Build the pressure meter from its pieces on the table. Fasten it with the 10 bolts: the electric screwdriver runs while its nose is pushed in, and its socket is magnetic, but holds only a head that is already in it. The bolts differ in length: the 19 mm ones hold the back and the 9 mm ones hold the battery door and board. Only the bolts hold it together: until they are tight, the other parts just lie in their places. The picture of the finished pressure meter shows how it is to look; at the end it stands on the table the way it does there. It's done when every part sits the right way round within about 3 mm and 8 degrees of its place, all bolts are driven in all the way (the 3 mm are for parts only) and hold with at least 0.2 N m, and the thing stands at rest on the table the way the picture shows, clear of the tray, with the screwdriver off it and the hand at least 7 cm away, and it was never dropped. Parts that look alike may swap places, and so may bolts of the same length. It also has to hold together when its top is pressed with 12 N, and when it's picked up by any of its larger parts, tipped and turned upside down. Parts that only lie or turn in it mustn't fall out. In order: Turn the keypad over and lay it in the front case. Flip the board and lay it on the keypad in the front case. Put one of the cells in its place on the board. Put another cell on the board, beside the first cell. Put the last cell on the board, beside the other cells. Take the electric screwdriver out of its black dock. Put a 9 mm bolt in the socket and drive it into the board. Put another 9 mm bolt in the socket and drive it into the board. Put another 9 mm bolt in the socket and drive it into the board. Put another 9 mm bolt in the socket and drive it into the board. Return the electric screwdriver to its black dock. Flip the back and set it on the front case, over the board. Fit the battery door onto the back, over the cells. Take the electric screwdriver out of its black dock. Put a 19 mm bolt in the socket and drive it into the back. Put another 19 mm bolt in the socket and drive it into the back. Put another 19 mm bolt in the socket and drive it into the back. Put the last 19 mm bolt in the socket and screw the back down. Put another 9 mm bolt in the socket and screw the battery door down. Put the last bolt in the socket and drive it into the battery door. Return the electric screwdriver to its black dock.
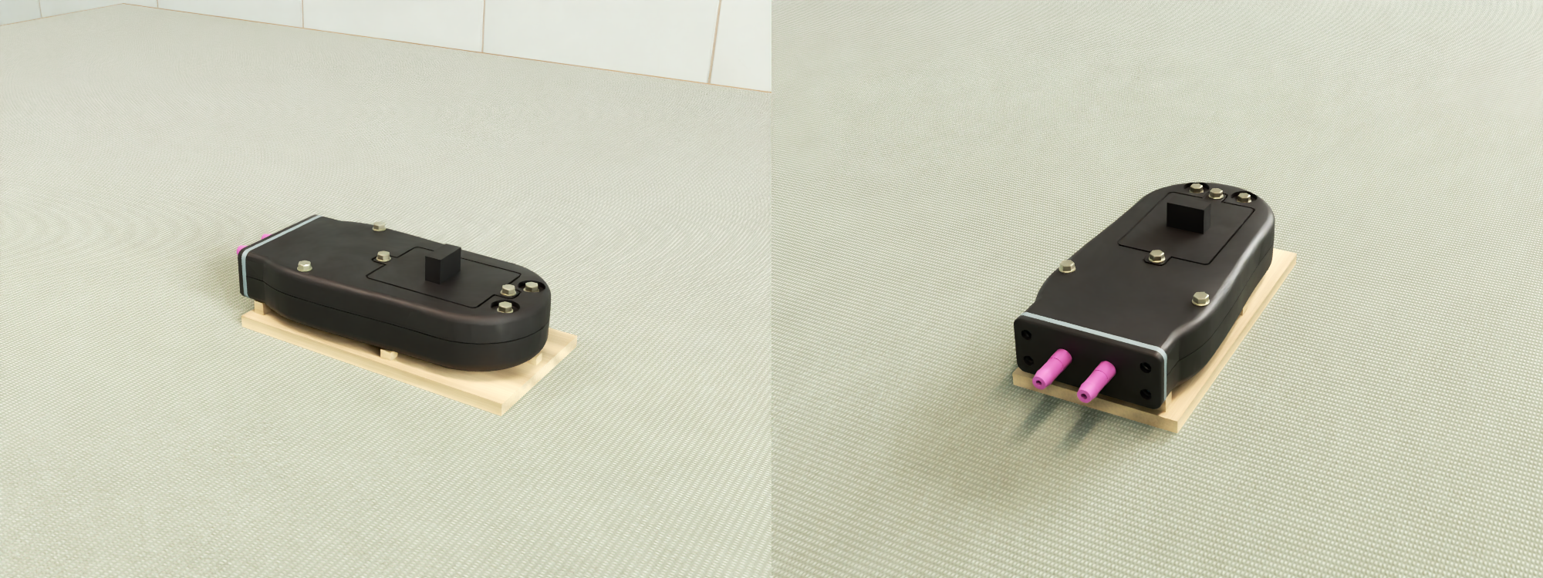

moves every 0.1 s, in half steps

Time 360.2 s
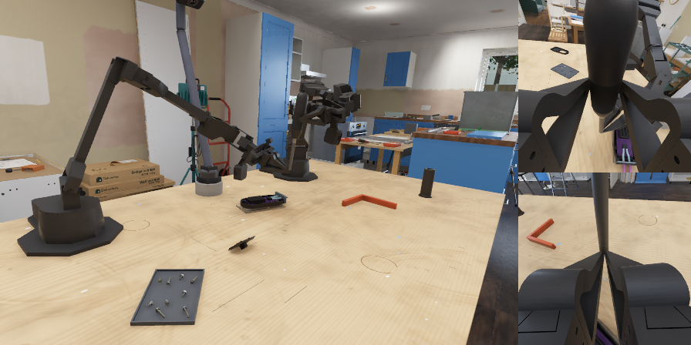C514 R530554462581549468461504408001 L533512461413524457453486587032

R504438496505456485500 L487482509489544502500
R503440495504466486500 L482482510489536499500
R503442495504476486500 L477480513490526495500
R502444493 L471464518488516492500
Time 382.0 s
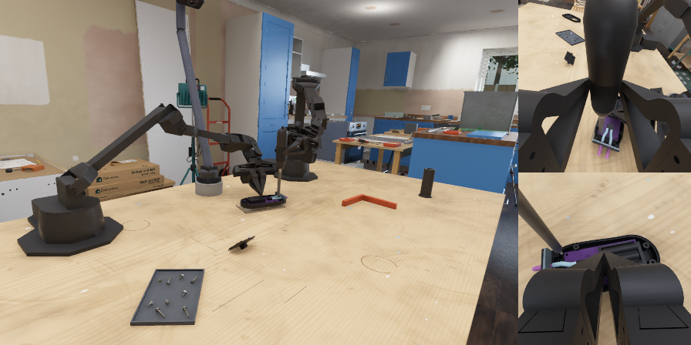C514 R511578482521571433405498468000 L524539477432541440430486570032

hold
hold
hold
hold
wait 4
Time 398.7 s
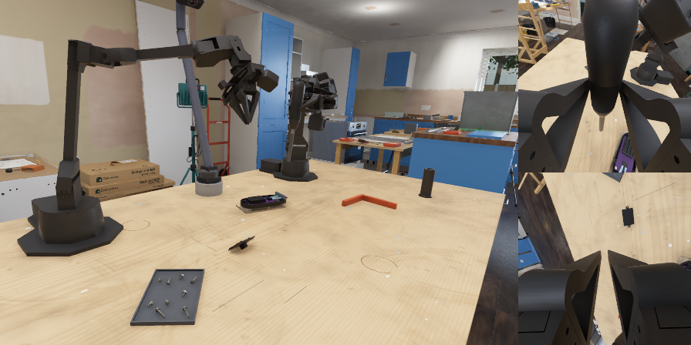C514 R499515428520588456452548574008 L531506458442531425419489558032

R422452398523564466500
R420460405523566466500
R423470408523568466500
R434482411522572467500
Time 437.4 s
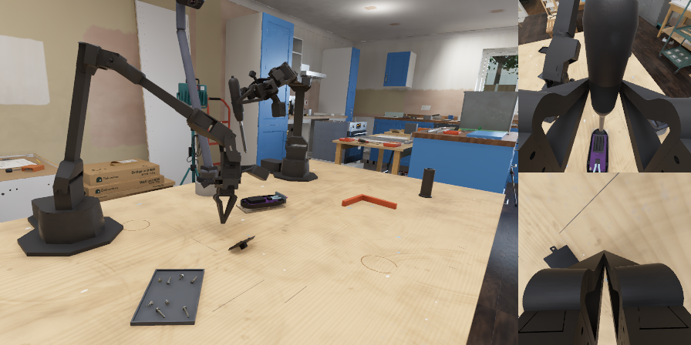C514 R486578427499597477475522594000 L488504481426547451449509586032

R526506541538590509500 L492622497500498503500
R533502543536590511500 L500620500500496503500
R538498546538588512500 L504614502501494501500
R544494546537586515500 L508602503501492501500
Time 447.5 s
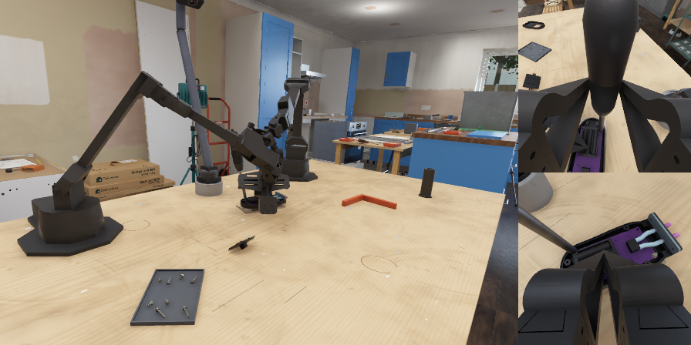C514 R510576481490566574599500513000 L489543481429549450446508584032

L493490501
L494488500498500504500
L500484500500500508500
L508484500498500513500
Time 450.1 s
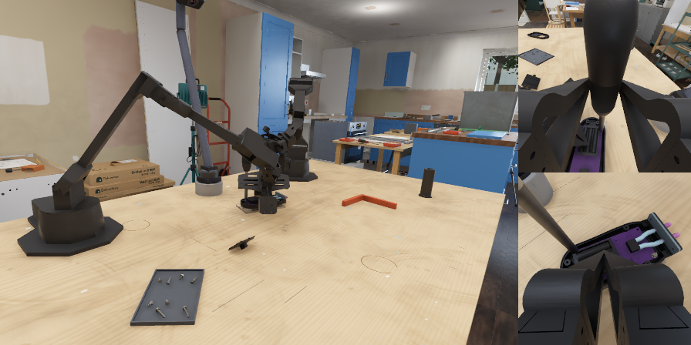C514 R510576481490566575599500512000 L497543482420533449446498584032

R495518494 L504532507507502493500
R495520494 L505538509
R495522494494498503500 L507544510509502492500
L507546510
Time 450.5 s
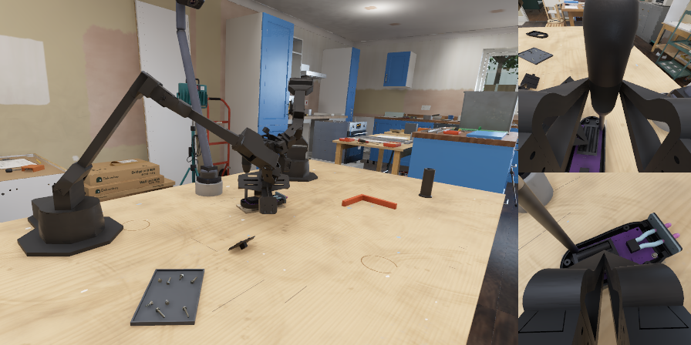C514 R510576481490566575599500513000 L497544482420534450446499584032

hold
L507548510
hold
hold
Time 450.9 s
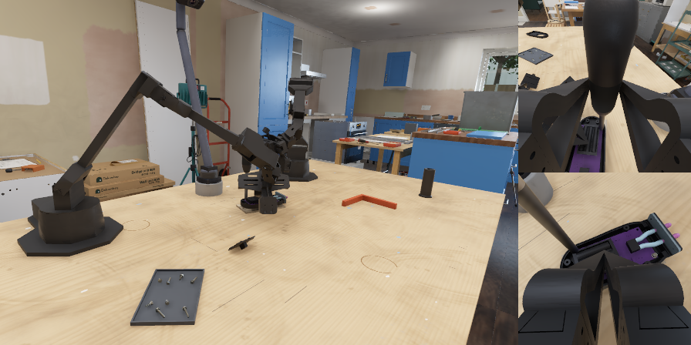C514 R510576481490566574599500513000 L497544482420534450446499584032

hold
hold
hold
hold
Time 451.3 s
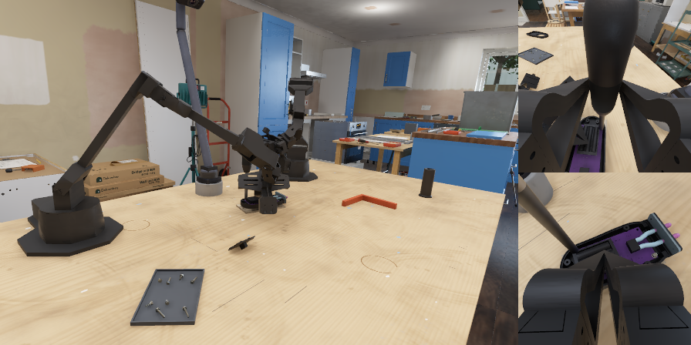C514 R510576481490566574599500513000 L497544482420534450446499584032

L507548510
hold
L505548509
hold
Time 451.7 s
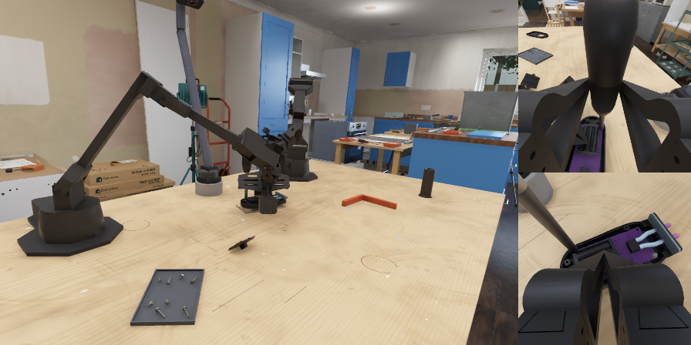C514 R510576481490566574599500513000 L497544482420534450446499584032

L505548509
hold
hold
L505550509
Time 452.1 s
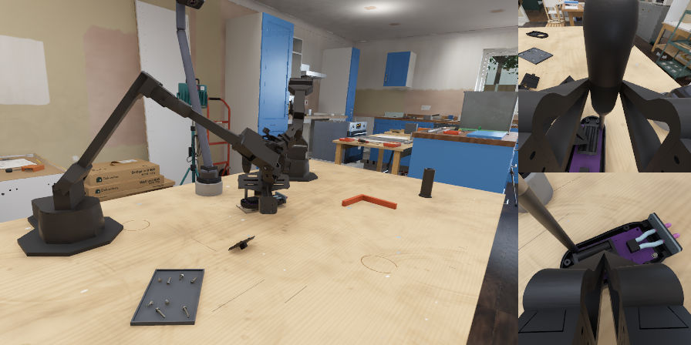C514 R510576481490566574599500513000 L497544482420534450446499584032

hold
hold
hold
hold
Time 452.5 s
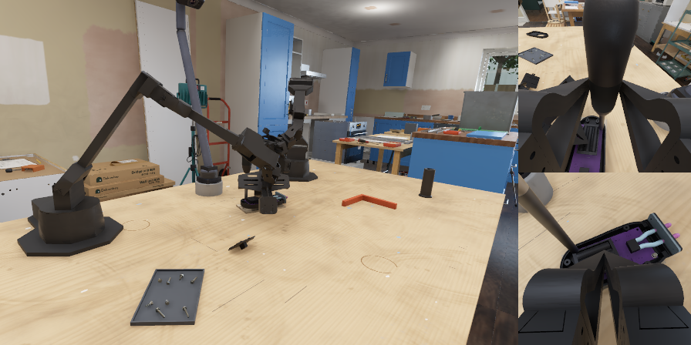C514 R510576481490566574599500513000 L497545482420534450446499584032

L505550509
hold
hold
L505550509
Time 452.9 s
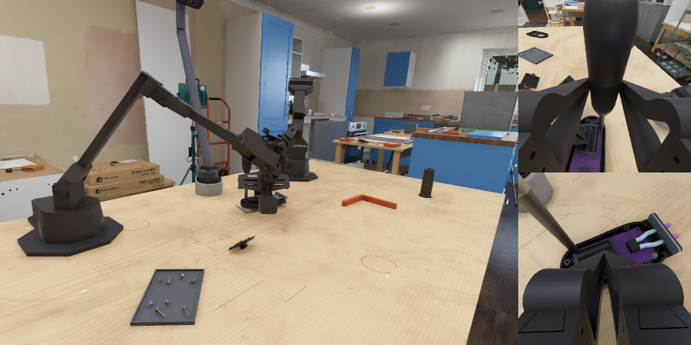C514 R510576481490566574599500513000 L497545482421534450446499584032

hold
L505552509
hold
hold
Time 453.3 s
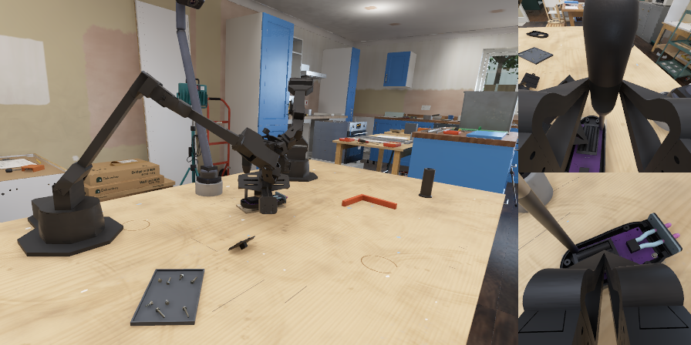C514 R510576481490566574599500513000 L497545482421534450446499584032

hold
hold
hold
hold
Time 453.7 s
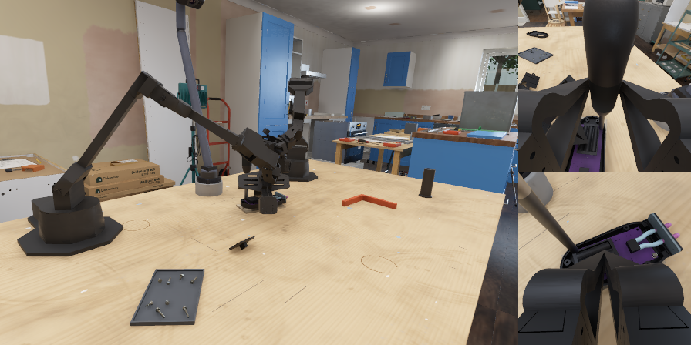C514 R510576481490566574599500513000 L497545482421534449446499584032

R493526493
R492528491493498504500 L504550510510502491500
R491532490
R491534490
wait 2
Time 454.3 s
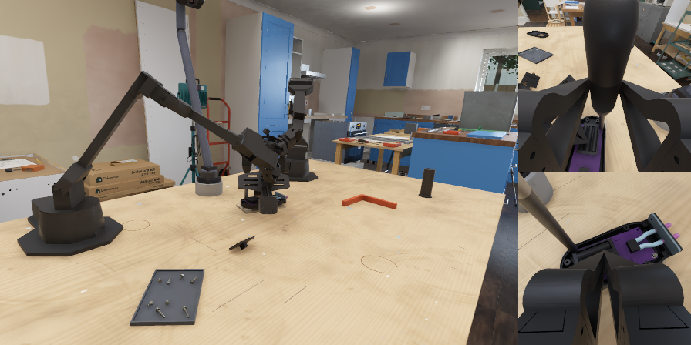C514 R510576481491566574599499513000 L498545482421534449446499584032

hold
hold
hold
R491534490491498505500
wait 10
L504548510509502492500
L503520506503502495500
L503486500497500497500
L503464497493500498500
L502444496490500501500
L502428496489500502500
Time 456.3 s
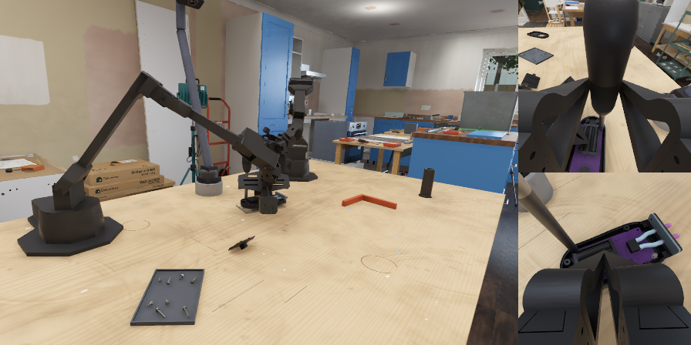C514 R510576481491566574599499513000 L498544482421534449446499584032

L502410496486498505500
L502396496
L502386496
L500396497
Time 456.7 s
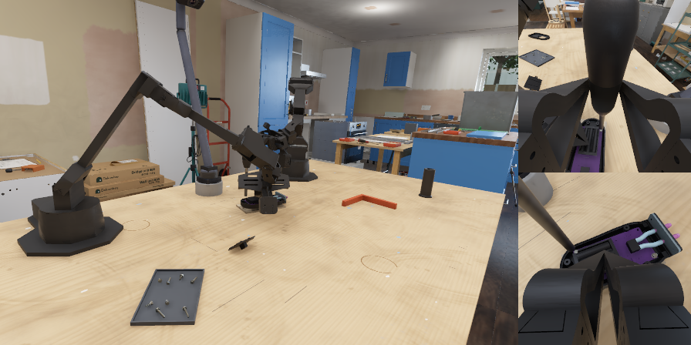C514 R510576481491566574599499513000 L498539482421533449446498584032

R492530488 L501414499
R498504491494498500500 L501426499
R506474492495498494500
R508450488498500491500
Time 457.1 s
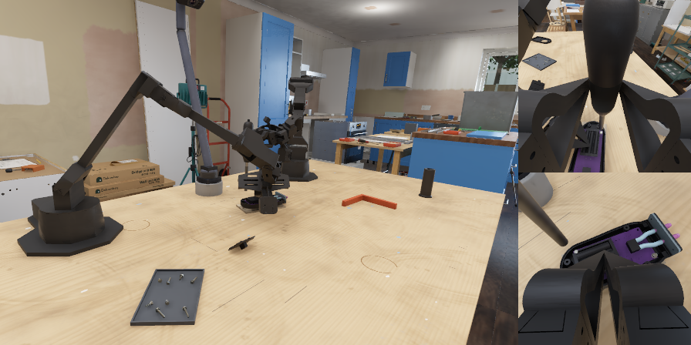C514 R510576481490566574599499513000 L498535482421533449446499584032

R511432479499500490500
R514418474503500489500 L504432496
R516410473505500488514 L509424489487496506500
R513420470502502487509 L521406479487494506500
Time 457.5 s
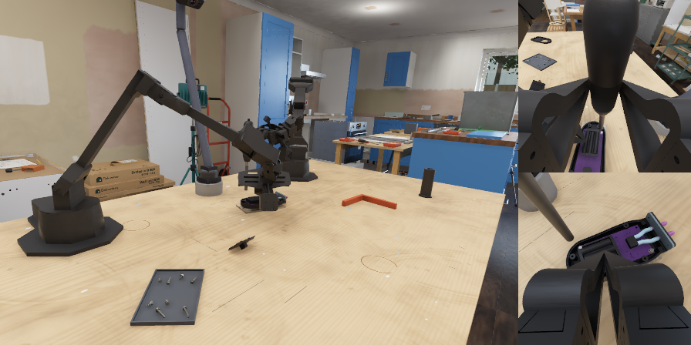C514 R510572478490567574599500514000 L498535482421533449445498584032

R508436464496504487500 L533388471487490506500
R505450445488506487500 L548370460487486506500
R500458422480510486500 L559354455487482506500
R497462395471514486500 L572346452487478506500
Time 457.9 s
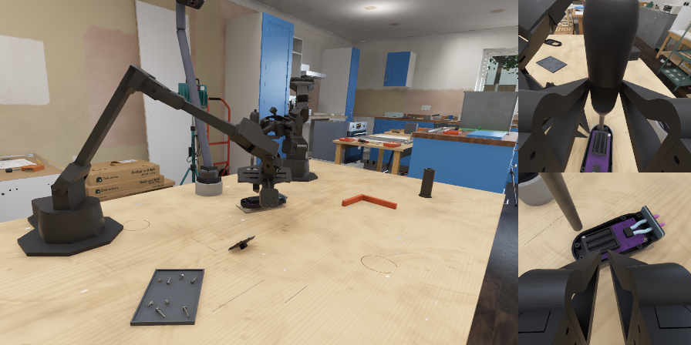C514 R510570471492571570599499512008 L503526475424532444440496580032

R496460372467516484500 L581346452487476506500
R490458359463518482500 L587362447491474505500
R484458350461518484500 L591382443497472505500
R476460350458518483500 L592400444500470506500
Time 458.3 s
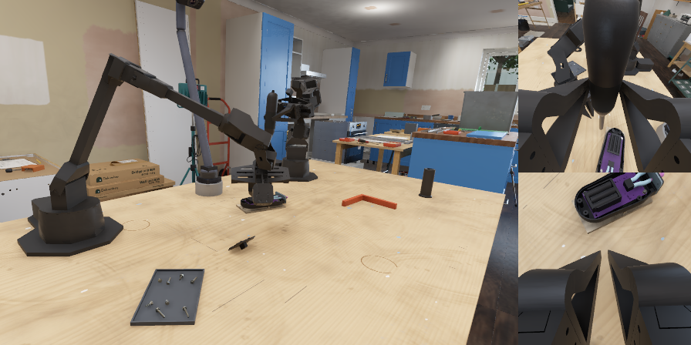C514 R508569451500583556600496504008 L516511466431531435430493571032

R470462350458518483500 L589420447501472504500
R465466349458518486500 L578442455500476503500
R460470350458518489500 L564454464497480503500
R454478353458516492500 L544472480497486503500
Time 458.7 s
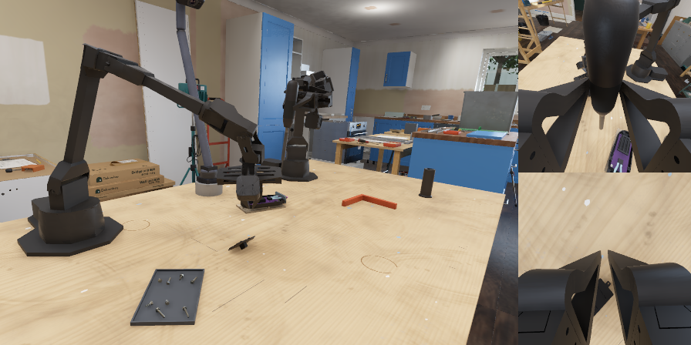C514 R503568428507593536600493497008 L528505459440533427421490561032

R448486358458516495500 L526488490499490501500
R443492364460514498500 L514490495499494501500
R437494366460514501500 L507486499497496503500
R431494369462514502500 L503474503494498503500
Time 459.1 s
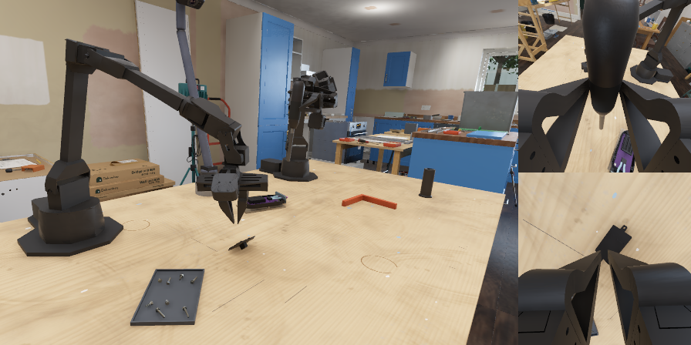C514 R495570410507598518599494492008 L531506458442534426419489558032

R425494371462512502500 L501460507491498502500
R422492377463512504500 L500458508490500501500
R419490382463510504500
R425494395466508504500
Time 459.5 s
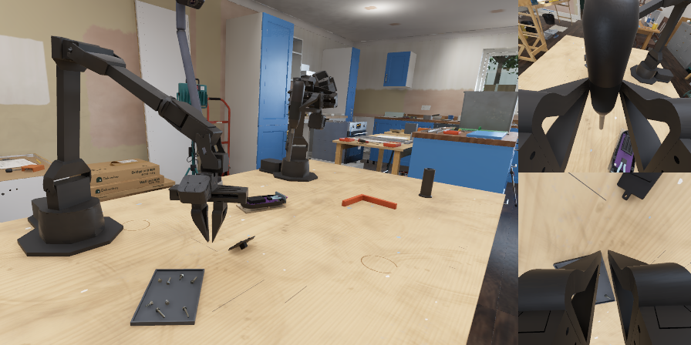C514 R482573389502600496599498486008 L531506458442534426419489558032

R434500411471506504500
R448516436479504503500
R461528457486504505500
R477528475
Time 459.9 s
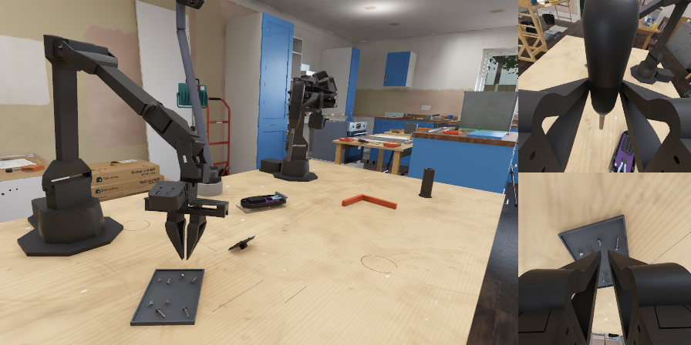C514 R473576378497599485599500484008 L531506458442534426419489558032

R488526487
R496514493497500500500
R503500495497500497500
R504492496
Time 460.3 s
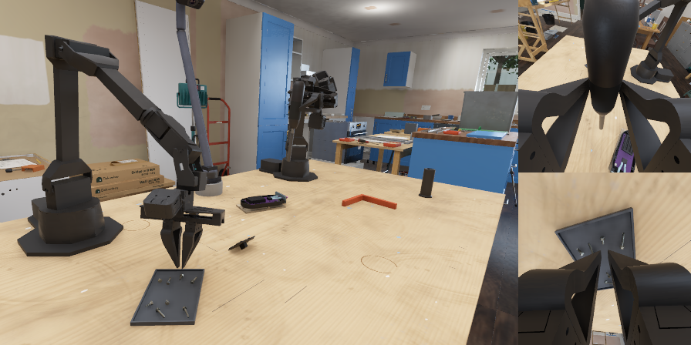C514 R471579376497598483599500483008 L531505458442534426419489558032

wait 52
R504490496
hold
hold
hold
hold
hold
hold
hold
hold
hold
hold
hold
hold
hold
hold
R503498497
R500506500499498499500
R501514501500496500500
R498522504500492500500
